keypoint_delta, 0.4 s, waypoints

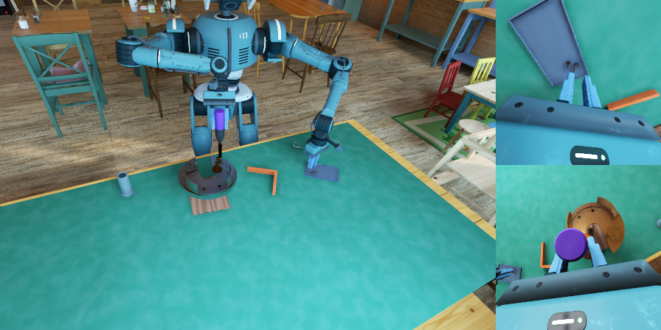R -66 595 881, 5 82 -57, -100 1 -8, 35. L 325 818 953, -2 100 -1, -73 -2 -68, 17. Base. Camera 876, 4 66 75, 100 -6 0

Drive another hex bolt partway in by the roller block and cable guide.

R500499501466500496534500502 L501501500505501501504499502
